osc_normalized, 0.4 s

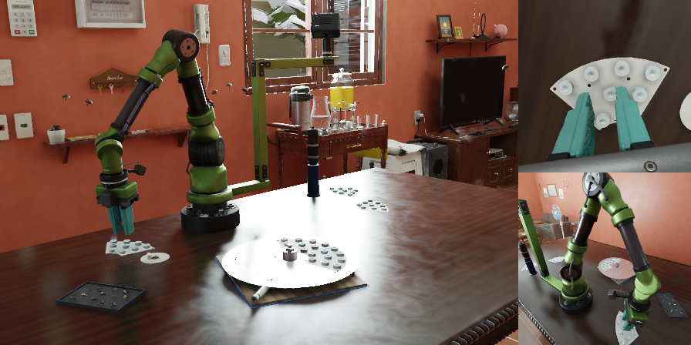R 10 -271 811, -6 11 -99, 87 49 0, 25. Camera 1256 -786 1228, -77 60 -21, 62 79 -3

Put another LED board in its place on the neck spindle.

[-0.005, -0.002, -0.007, 0.000, 0.000, 0.000, 0.47]
